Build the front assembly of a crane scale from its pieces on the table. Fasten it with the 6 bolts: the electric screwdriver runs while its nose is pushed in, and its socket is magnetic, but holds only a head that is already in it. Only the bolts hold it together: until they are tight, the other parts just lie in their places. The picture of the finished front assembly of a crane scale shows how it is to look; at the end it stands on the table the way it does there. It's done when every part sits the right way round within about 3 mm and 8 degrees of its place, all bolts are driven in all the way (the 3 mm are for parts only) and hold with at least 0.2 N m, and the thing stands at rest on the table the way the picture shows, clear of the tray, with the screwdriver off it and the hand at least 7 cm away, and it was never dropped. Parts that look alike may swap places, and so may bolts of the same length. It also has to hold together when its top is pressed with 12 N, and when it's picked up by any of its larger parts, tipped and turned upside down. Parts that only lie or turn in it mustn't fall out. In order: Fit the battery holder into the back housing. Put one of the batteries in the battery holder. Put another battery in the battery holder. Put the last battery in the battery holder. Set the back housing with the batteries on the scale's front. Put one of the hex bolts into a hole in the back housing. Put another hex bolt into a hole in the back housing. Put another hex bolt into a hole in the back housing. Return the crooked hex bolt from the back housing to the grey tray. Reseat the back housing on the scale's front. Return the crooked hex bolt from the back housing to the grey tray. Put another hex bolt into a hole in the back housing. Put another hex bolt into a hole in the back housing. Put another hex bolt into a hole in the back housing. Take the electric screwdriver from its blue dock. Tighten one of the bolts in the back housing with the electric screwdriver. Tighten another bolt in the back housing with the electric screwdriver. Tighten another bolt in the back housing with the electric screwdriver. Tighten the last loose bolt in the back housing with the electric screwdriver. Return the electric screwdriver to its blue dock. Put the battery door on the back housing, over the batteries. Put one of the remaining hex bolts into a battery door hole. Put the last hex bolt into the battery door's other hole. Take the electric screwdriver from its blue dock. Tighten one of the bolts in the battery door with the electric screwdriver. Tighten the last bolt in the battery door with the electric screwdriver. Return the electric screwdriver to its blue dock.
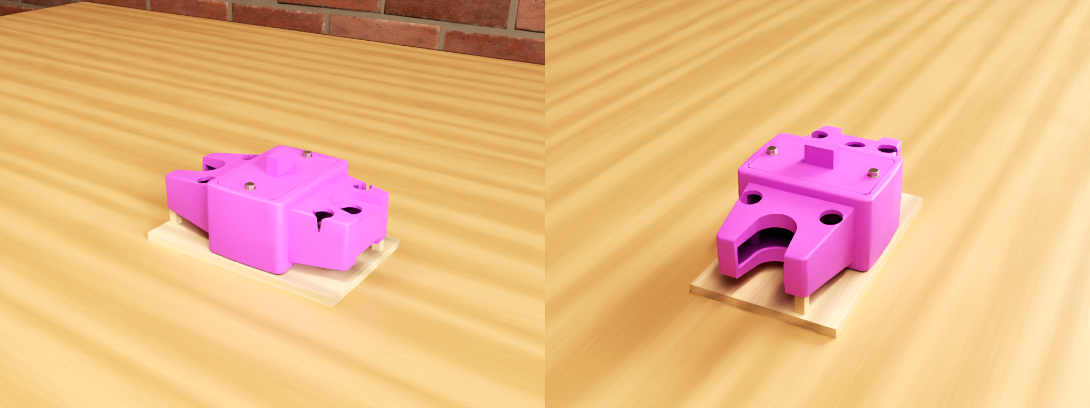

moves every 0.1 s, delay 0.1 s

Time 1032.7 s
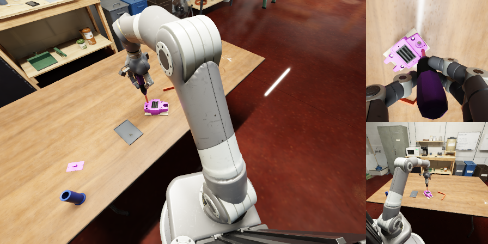C556 R446637406497599511423491563021t500476673i530510675m500521678r470599675e501541318

hold
R500511500m500476491
hold
hold
R500511500
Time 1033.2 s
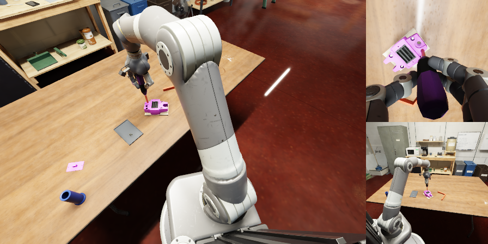C556 R446637406497599511423491563021t500477673i530509674m500521678r470599675e501541318

hold
R500512500
hold
hold
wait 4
Re503502504
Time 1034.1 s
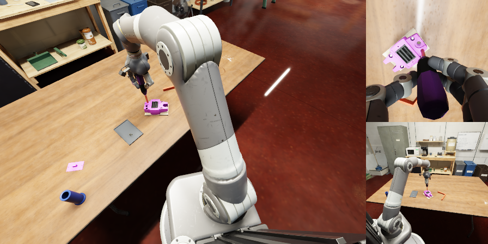C556 R446637406497599511423491563021t500477673i530510675m500521678r470599675e501541319

hold
hold
hold
hold
hold
hold
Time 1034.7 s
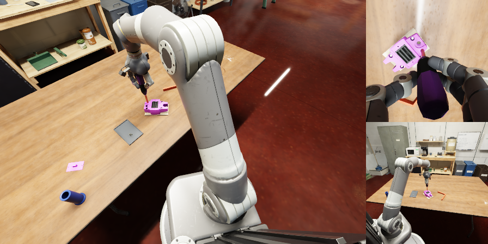C556 R446637406497599511423491563021t500477673i530510675m500521678r470599675e502541319

hold
hold
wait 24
R500513500
R500516500
R500518500
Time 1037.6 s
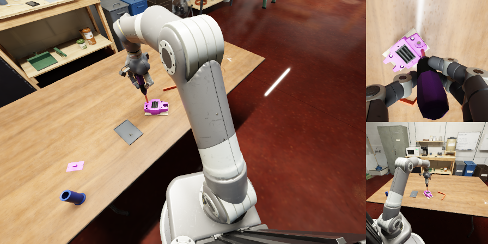C556 R446637406497599511423491563021t500477673i530510674m500521678r470599675e502541319

hold
R501517500499496499500
R500517500499491499500
R500517500499491499500
hold
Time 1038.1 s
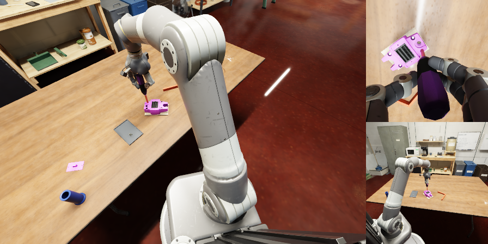C556 R445637406495599511417490555021t500477673i530510674m500521678r470599675e503541320

hold
hold
hold
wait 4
R501483497501500499500
R502424492505500500500
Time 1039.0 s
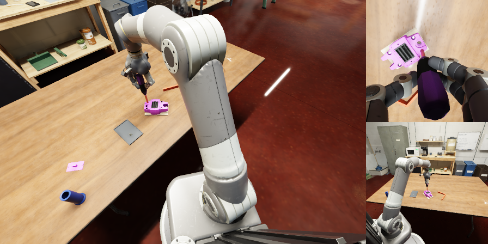C556 R446636406495599510417491555022t500476673i530510675m500521678r470599675e503541320

R501410490
R502486494499500500500
R500558504494500498500
R502551501i500489495
R505510491
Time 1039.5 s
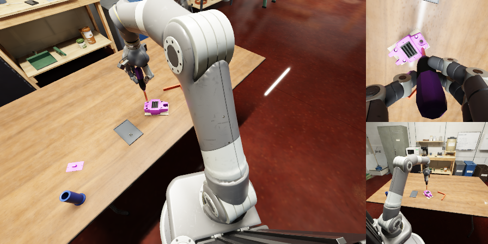C556 R448630402497600509417492555022t500476673i530510675m500521678r470599675e506538314

R506495490
R503500496
hold
R501498499500499500500
hold
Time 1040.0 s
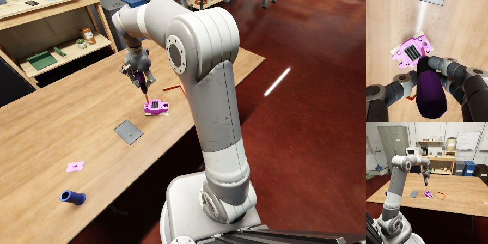C556 R448629401496599510416491554022t500476673i530510675m500521678r470599675e507537314

hold
hold
hold
hold
Rm500477491
hold
Rt500521491
hold
hold
hold
hold
hold
hold
hold
hold
hold
hold
hold
hold
hold
hold
hold
hold
hold
hold
hold
hold
hold
hold
hold
hold
hold
Rt500522491
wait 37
Ri500490495
hold
hold
hold
Ri500489495
hold
hold
hold
hold
hold
hold
hold
hold
hold
hold
hold
hold
hold
hold
hold
hold
hold
hold
hold
hold
hold
hold
hold
hold
hold
hold
hold
hold
Rm500477491
hold
hold
hold
hold
hold
hold
Rt500522490
hold
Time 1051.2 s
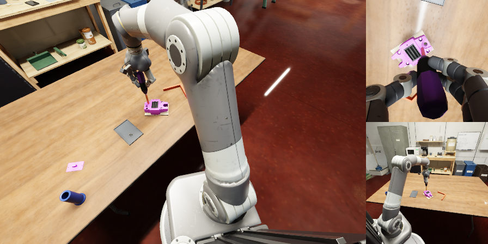C556 R449629401496599510416491554022t500476673i530510675m500521678r470599675e507537314

hold
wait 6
Ri500490496
hold
hold
Ri500489495
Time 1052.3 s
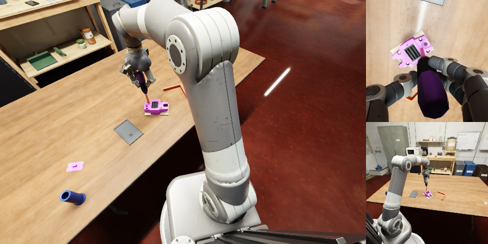C556 R449629401496599510416491554022t500476673i530510675m500521679r470599675e507537314

hold
hold
hold
hold
hold
hold
hold
hold
hold
hold
hold
hold
hold
hold
hold
Rt500521491
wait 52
R501498500
R506496502501500497500
R512495505501500494500
R515497508501500491500
R517501510502500489500
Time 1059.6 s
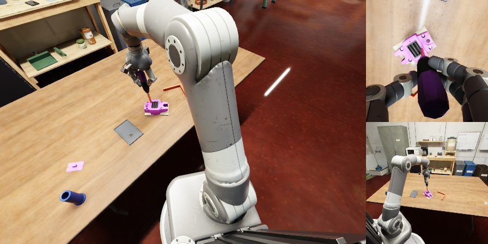C556 R452628402502599511416496554022t500476673i530510675m500521679r470599675e505538314

R514505509501500489500
R510506506501500491500
R505508504501500494500
R501507501500500496500
hold
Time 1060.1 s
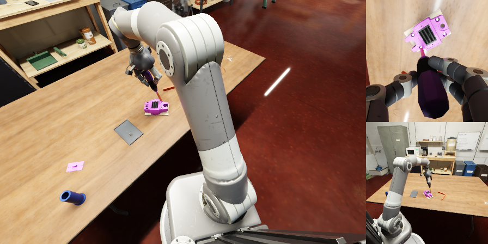C556 R458632406518597513416508554022t500476673i530510675m500521679r470599675e501541317

R500500500
hold
hold
Ri500488494
hold
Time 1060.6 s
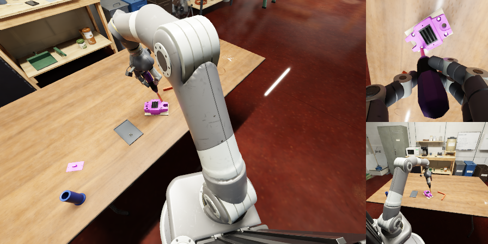C556 R458632406519597513416509554022t500476673i530510675m500521679r470599675e500541317

hold
hold
hold
hold
Ri500489495
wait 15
R501499499
hold
R501499499
hold
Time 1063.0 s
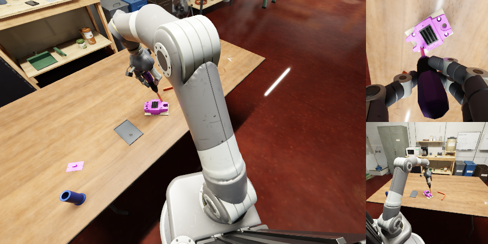C556 R458633406519597513416509554022t500476673i530510675m500521679r470599675e501541317

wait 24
R500499499
hold
R500500499
R500502499
R499502499
R497500500
R496499500
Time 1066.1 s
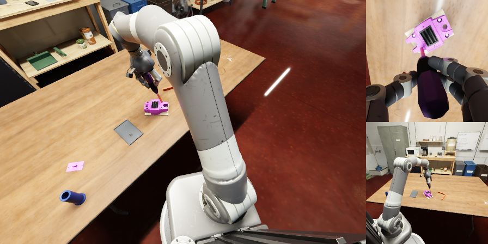C556 R458634406519597513416509554022t500476673i530510675m500521679r470599675e500541317

R497499500
R502498500500500502500
R507497500500500505500
R511497500500500507500
R511498500500500508500
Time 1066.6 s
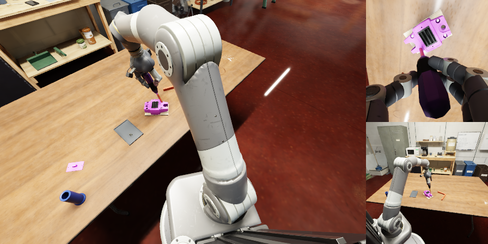C556 R459634406516598513416507554022t500477673i530510675m500522679r470599675e502540317

R509498500500500507500
R509498500500500506500
R509499500500500506500
R510499500499500506500
R509499500499500506500
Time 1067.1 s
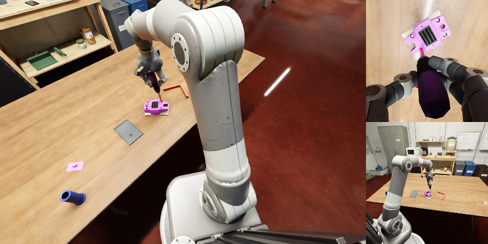C556 R464633406503599513416495554022t500477673i530510675m500521679r470599675e511536314

R507500501500500505500
R508500500500500504500
R508500500500500504500
hold
R502500500500500501500
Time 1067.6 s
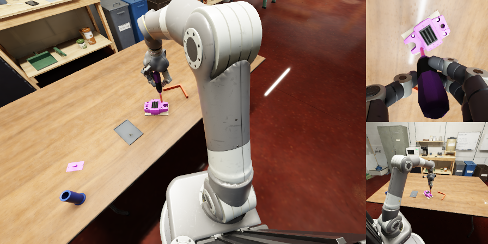C556 R468633406494599513417488554022t500476673i530510675m500521679r470599675e515534312

hold
hold
hold
hold
hold
hold
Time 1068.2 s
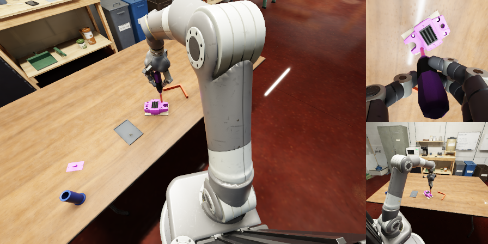C556 R468633406494599513417488554022t500476673i530510675m500521679r470599675e515534312

hold
hold
hold
hold
hold
Rm500476490
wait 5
R500501500
R500503500
R500505500
R500505500499500500500
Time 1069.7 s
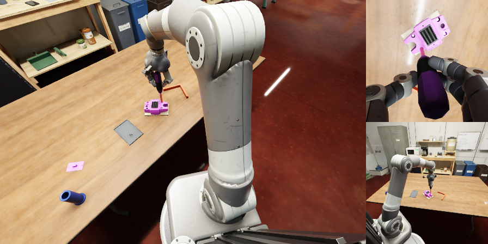C556 R468634406494599513417488554022t500477673i530510675m500521679r470599675e515534312

R500505500
R500505500
R500504500
R500505499
R500506500
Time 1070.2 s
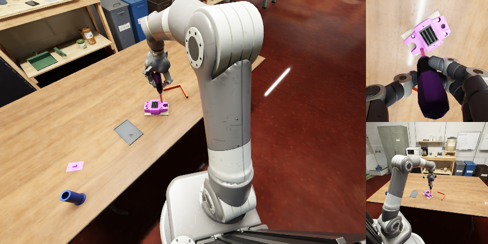C556 R468635406493599512417488554022t500477673i530510675m500521679r470599675e515534313

hold
R500505500
hold
hold
hold
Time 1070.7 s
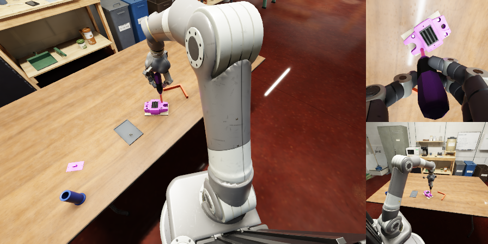C556 R468635406493599512417488554021t500477673i530510675m500521678r470599675e515535313

hold
hold
hold
hold
hold
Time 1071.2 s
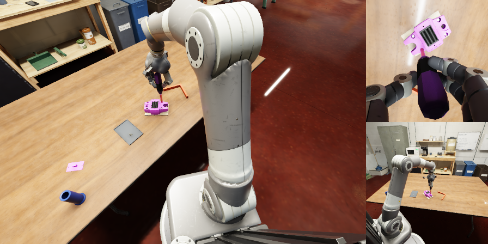C556 R468635406493599512416488554021t500477673i530510675m500521679r470599675e515535313

hold
hold
hold
hold
hold
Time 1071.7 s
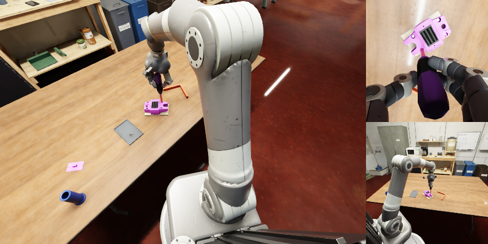C556 R468635406493599512416488554021t500477673i530510675m500521679r470599675e515535313

hold
hold
hold
hold
hold
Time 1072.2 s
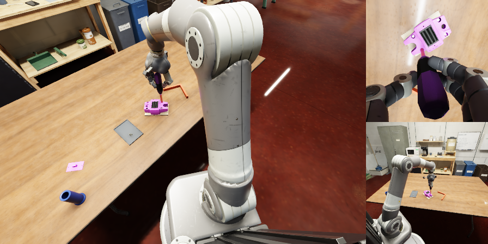C556 R468636406493599512416488554022t500477673i530510675m500521679r470599675e515535313

hold
hold
hold
R499506501
R498507503
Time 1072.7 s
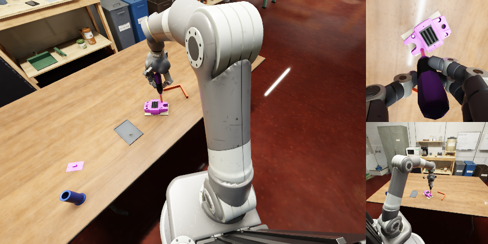C556 R468636406493599512416488553022t500477673i530510675m500521679r470599675e515535314

R498507502
R499508501t500520492
R500508500
R500509500
hold
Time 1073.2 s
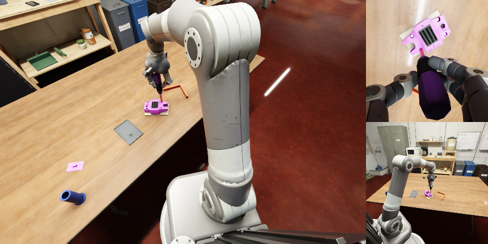C556 R467636407493599512416488553021t500477673i530510675m500522679r470599675e514535314

R500509500i500488495
hold
R500510500
hold
hold
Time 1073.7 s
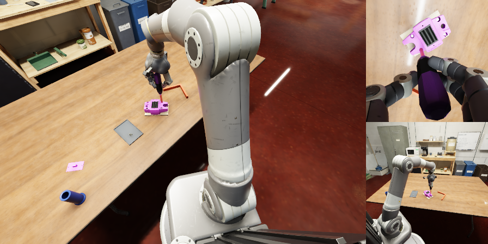C556 R467636407493599512416488553021t500477673i530510674m500522679r470599675e514535315

hold
hold
hold
hold
hold
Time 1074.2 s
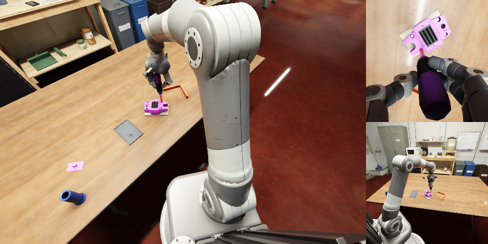C556 R467637407493599512416488553021t500477673i530510674m500522679r470599675e514535315

hold
hold
hold
hold
hold
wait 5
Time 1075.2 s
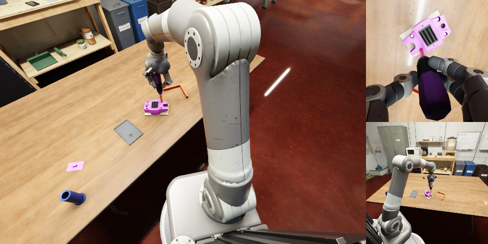C556 R467637407493599512417488554021t500477673i530510674m500522679r470599675e514535314

hold
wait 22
R500510500
R500514500
R500517499
R500517499t500519493m500475490
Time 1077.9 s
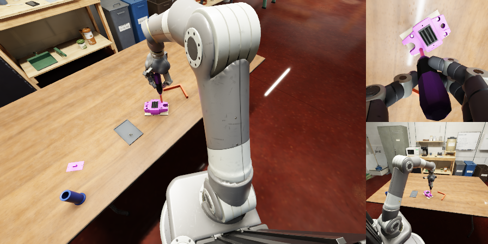C556 R467637408493599512417487554021t500477672i530510674m500522678r470599675e514535315

R500517500500499499500
R500517500500494499500
R500516500499490499500
R500516500499493499500
hold
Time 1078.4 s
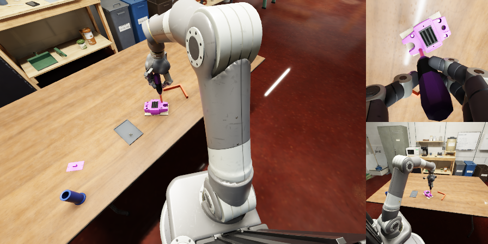C556 R467637408491599512412487546021t500478672i530511674m500522678r470599675e515535315

hold
R501516500
hold
hold
hold
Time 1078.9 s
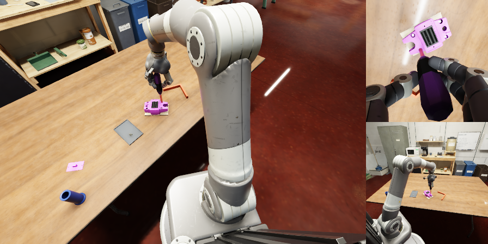C556 R467637408491599512412487545021t500478672i530511674m500522678r470599675e515535315

hold
R501490498501500499500
R502434494503500499500
R501410492505500500500t500520492i500488495
R501475496501500500500i500489495m500477490
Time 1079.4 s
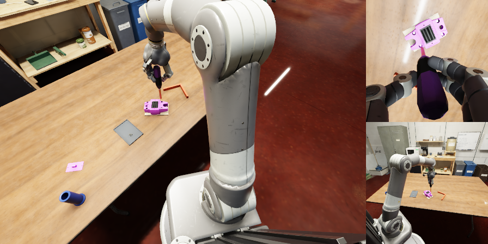C556 R468614405491598516412485544022t500476673i530510675m500521678r470599675e518531306

R499548505495500499500m500477491
R497550501
R497513487
R498495484
R499499492500499500500
